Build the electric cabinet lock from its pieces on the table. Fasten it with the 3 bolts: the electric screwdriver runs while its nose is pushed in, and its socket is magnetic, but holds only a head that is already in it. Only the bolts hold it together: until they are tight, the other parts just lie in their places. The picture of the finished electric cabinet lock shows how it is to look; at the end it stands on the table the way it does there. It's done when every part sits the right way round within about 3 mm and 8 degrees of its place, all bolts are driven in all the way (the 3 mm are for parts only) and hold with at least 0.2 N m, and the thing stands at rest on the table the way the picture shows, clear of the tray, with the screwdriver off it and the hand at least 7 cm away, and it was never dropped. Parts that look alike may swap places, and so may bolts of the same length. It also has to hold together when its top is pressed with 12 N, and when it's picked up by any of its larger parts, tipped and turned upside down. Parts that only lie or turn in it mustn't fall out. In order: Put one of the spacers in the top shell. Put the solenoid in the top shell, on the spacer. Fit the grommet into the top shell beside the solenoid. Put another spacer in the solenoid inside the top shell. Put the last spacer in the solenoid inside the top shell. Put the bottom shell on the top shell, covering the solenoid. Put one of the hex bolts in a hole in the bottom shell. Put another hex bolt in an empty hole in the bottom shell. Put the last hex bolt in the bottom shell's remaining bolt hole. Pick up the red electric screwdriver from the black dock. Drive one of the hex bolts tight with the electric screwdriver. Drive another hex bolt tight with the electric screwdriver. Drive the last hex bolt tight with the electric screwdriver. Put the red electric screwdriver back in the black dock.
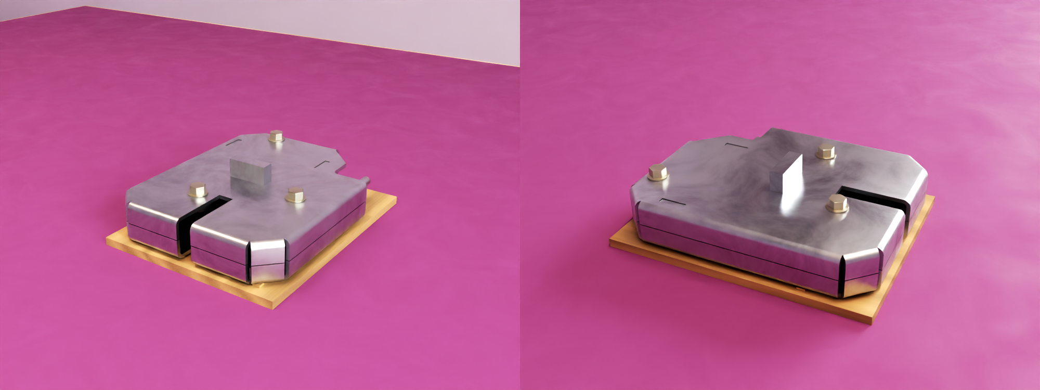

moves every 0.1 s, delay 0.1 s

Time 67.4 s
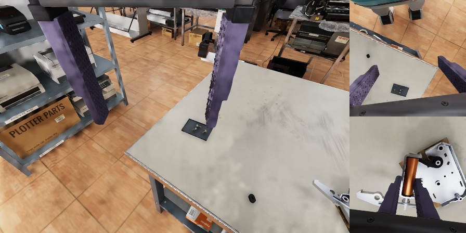C545 R623619293499600502570502429028e636539220 L492540291500600500400500505128e422499296

R508498483499517500500
R508499483499518500500e497506481
R509499483500518500500
R509499483500518500500
R508499482499518501500
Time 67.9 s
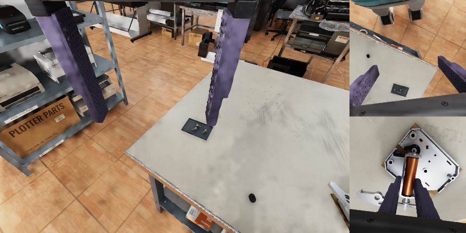C545 R628619283500600501538501408028e634542207 L492540291500600500400500505128e422500296

R508498483499518501500
R509498483500517500500e495506483
R509499483500517500500 Le499498501
R508501484499517500500e494505485
R507504486499515500500
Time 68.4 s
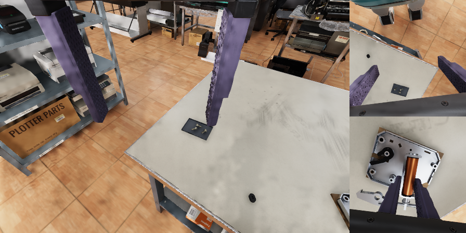C545 R633621273499600500505500400028e631545199 L493541291500600500400500505128e422500296

R506507489500512500500
R505507491500509500500
R502508494500506500500
R501509497500504500500
R501507499
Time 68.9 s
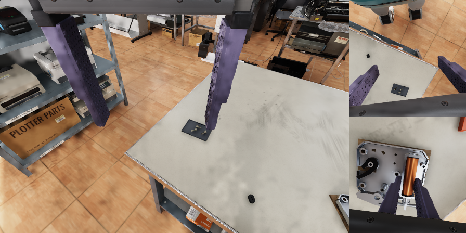C545 R635626269499600499489499401028e630547195 L492541291500600500400500505128e422500296

R500504500
hold
hold
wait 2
R500499500501500500500
hold
